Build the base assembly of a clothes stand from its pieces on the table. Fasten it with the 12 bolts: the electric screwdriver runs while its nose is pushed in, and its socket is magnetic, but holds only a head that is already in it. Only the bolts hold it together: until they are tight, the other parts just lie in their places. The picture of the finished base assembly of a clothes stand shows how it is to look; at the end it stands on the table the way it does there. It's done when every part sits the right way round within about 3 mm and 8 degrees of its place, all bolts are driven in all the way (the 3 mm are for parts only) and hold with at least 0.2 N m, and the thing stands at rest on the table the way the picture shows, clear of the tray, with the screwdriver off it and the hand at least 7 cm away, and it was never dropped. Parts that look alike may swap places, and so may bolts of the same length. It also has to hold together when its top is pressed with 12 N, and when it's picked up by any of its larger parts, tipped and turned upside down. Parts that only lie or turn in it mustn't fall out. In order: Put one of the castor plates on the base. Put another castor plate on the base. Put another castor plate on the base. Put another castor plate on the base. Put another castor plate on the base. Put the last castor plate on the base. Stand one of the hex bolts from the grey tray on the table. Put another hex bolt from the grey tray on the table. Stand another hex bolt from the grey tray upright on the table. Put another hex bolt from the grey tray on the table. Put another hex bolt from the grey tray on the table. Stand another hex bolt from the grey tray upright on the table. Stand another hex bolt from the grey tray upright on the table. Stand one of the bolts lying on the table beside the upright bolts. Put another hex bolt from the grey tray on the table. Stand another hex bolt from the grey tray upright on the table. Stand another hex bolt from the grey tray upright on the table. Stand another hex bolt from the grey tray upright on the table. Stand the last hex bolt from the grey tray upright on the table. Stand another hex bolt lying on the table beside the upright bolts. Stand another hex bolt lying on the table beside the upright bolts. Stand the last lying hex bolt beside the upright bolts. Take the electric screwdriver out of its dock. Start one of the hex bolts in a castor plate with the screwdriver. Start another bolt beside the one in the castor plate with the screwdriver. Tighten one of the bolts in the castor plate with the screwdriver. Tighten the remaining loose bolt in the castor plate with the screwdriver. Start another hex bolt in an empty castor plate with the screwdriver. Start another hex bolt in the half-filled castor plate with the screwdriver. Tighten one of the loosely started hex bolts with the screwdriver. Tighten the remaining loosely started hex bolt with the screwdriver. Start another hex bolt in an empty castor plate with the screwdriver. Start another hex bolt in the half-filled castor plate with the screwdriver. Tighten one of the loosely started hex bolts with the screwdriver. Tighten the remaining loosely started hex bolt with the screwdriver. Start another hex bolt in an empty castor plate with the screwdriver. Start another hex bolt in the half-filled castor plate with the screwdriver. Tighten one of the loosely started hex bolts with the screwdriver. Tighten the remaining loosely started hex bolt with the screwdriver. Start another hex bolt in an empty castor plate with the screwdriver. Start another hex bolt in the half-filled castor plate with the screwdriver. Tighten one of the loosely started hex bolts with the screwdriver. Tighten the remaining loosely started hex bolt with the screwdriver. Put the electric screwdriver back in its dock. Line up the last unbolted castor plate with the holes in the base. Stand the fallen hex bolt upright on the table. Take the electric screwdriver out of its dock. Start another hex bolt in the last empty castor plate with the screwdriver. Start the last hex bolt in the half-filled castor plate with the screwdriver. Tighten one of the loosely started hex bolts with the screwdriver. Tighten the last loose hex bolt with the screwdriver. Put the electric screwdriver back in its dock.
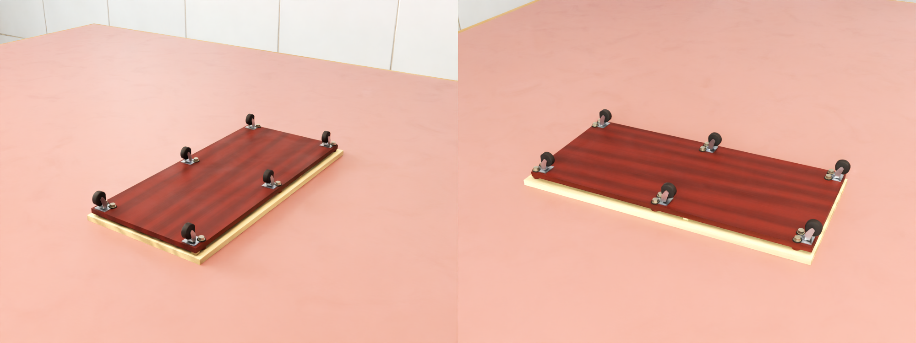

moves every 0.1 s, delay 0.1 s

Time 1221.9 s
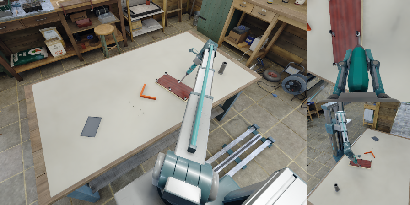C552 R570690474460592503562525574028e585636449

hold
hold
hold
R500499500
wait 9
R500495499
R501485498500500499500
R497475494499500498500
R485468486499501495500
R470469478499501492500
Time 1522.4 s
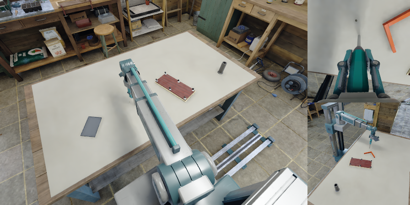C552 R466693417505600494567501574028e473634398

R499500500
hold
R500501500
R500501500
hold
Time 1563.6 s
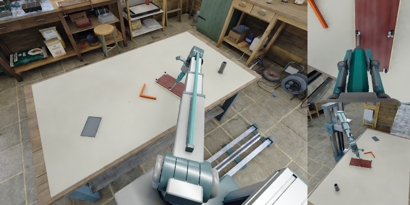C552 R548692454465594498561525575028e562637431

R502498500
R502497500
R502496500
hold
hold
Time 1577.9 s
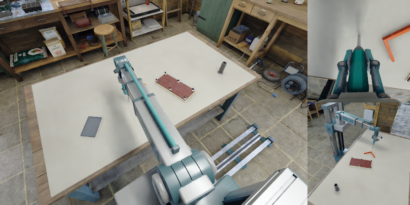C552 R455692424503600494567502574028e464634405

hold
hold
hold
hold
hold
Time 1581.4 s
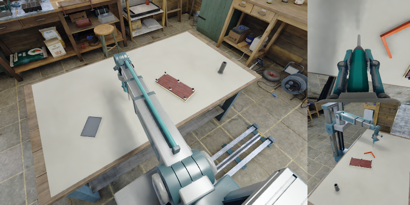C552 R457685425503600494567502574028e465629405

R548463516501500501500
R558473518
R565482520
R567490521501500500500
R568494522501500500500
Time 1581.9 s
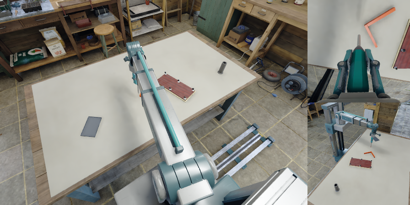C552 R477673431501600495567503574028e481618409

R567496523502500501500
R568497523
R569499522
R570500521501500500500
R570503521501500500500
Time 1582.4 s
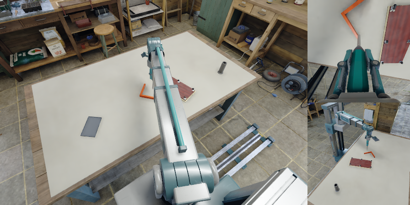C552 R503672440500600496567503574028e504616416

R568506521
R563511520501500500500
R555516518501500500500
R543521514
R531524510
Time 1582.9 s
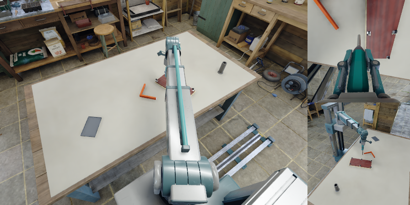C552 R528676448499600497567503574028e527619424

R519521507
hold
hold
hold
hold
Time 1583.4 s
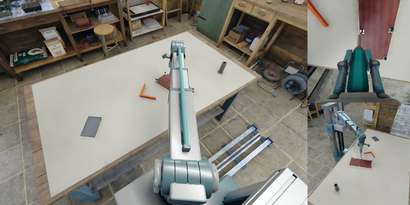C552 R535682450499600498567502574028e534625426

hold
hold
hold
hold
hold
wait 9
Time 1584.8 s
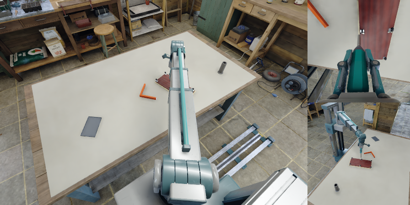C552 R535682451499600498567502574028e534625426

hold
hold
hold
hold
hold
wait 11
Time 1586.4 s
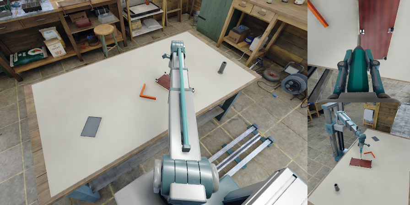C552 R535682451499600498567502574028e534625426

hold
hold
hold
hold
hold
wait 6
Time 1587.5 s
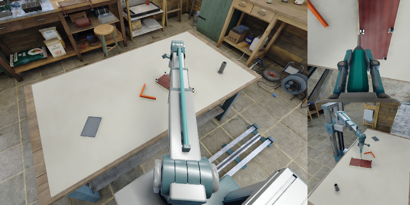C552 R535682451499600498567502574028e534625426

R501501500
R502506502
R504515504499500501500
R505518505
R504514504
hold
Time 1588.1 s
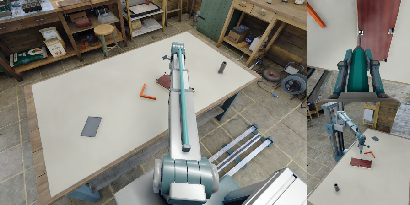C552 R536687452498600497567503574028e535628428

hold
hold
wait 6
R500501500
R500504500
R500506500
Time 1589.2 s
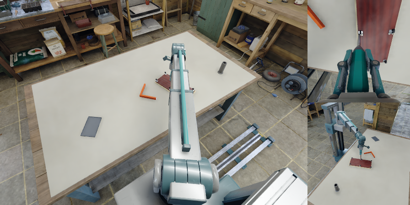C552 R536688452498600497567504574028e535630428

R500507500
R500506500
hold
R500499500
hold
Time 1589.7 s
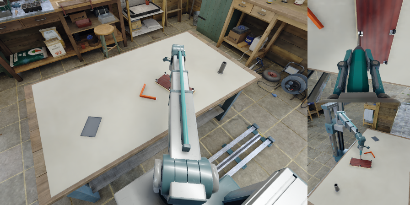C552 R536690452498600497567503574028e535632429

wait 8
R500500500
R500501500
R500503500
R500505500
R500507500
hold
hold
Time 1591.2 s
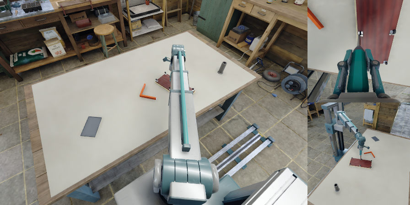C552 R536690452498600497567503574028e535632429

hold
hold
hold
hold
hold
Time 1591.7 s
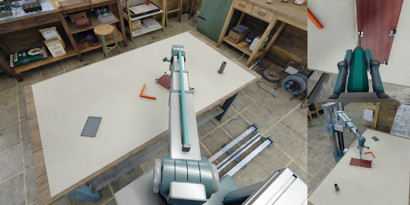C552 R536690452498600497567504574028e535632429

hold
hold
R500503500
R500502500
R500500500
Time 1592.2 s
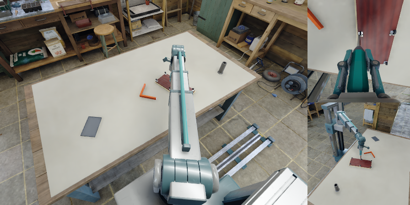C552 R536690452498600497567503574028e535632429

R500499500
R500499500
hold
hold
hold
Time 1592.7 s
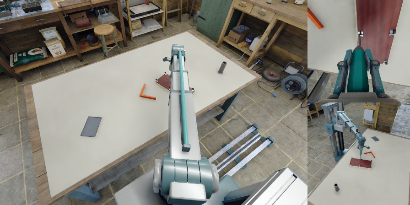C552 R536690452498600497567504574028e535632429

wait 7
R500501498502500500500
R500501496504500500500
R501501493506500501500
R500501490509501500500
R498502488511501498500
R498503485513501498500
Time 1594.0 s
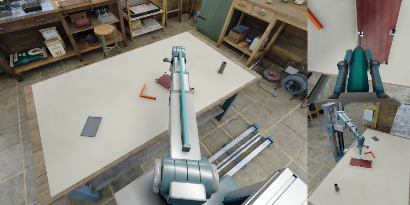C552 R536690450498600503567500574028e536632424

R499503484514501499500
R501504484514500501500
R503504485513500503500
R503504487512500503500
R502504489511500503500
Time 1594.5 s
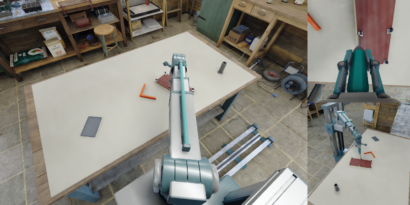C552 R536691444498598522568485572028e535634407

R501503491508500502500
R501502494506500501500
hold
R501499498
R500498499
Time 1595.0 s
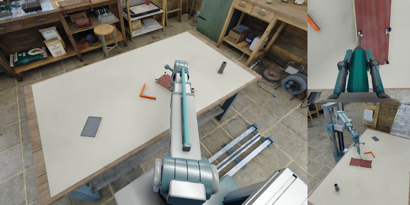C552 R537692441496594533568479570028e537636397

R501497498
R501496498
hold
hold
hold
